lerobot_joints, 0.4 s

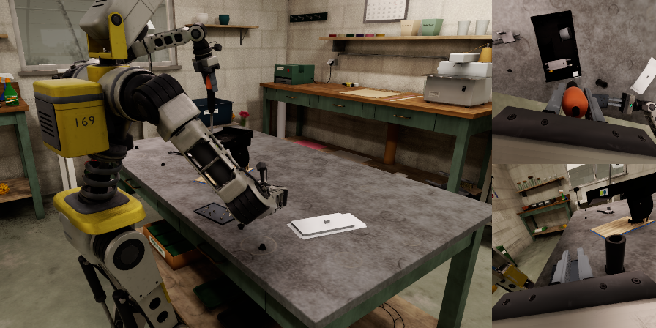R joints 23 36 -48 78 134 -60 74, 402 -60 862, 0 99 -13, 100 0 0, 14. L joints 111 39 -91 89 96 -92 44, 519 181 1167, 26 -3 -97, -11 -99 0, 34. Torso joints 462. Base. Camera -368 -923 1336, 66 68 -32, 72 -70 0
{"right_j1.pos": 22.9, "right_j2.pos": 36.0, "right_j3.pos": -48.1, "right_j4.pos": 77.6, "right_j5.pos": 133.7, "right_j6.pos": -60.2, "right_j7.pos": 74.4, "right_grip.pos": 13, "left_j1.pos": 111.1, "left_j2.pos": 39.2, "left_j3.pos": -91.3, "left_j4.pos": 89.4, "left_j5.pos": 95.8, "left_j6.pos": -91.5, "left_j7.pos": 44.3, "left_grip.pos": 31, "t1.pos": 462.1, "forward.pos": 0.0, "left.pos": 0.0, "turn_left.pos": 0.0}

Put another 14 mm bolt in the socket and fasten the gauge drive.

{"right_j1.pos": 22.8, "right_j2.pos": 35.9, "right_j3.pos": -48.1, "right_j4.pos": 77.5, "right_j5.pos": 133.7, "right_j6.pos": -60.2, "right_j7.pos": 74.2, "right_grip.pos": 13, "left_j1.pos": 109.5, "left_j2.pos": 43.5, "left_j3.pos": -91.9, "left_j4.pos": 78.5, "left_j5.pos": 94.1, "left_j6.pos": -91.1, "left_j7.pos": 29.2, "left_grip.pos": 21, "t1.pos": 462.9, "forward.pos": 0.0, "left.pos": 0.0, "turn_left.pos": 0.0}
